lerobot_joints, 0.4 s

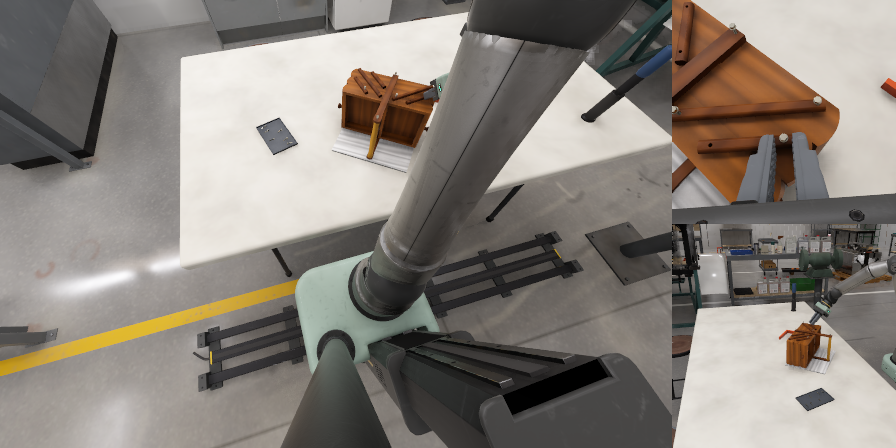R joints 27 16 -21 113 61 43 81, 495 -299 173, 64 7 -76, 15 -99 3, 13. Torso joints 386. Base. Camera -11 134 613, 39 -11 -91, -28 -96 0
{"j1.pos": 27.1, "j2.pos": 15.9, "j3.pos": -21.2, "j4.pos": 112.7, "j5.pos": 61.2, "j6.pos": 42.7, "j7.pos": 81.2, "grip.pos": 12, "t1.pos": 385.6, "forward.pos": 0.0, "left.pos": 0.0, "turn_left.pos": 0.0}

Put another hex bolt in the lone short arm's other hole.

{"j1.pos": 26.8, "j2.pos": 15.6, "j3.pos": -21.4, "j4.pos": 112.4, "j5.pos": 60.6, "j6.pos": 43.0, "j7.pos": 81.9, "grip.pos": 12, "t1.pos": 394.7, "forward.pos": 0.0, "left.pos": -0.2, "turn_left.pos": 0.0}
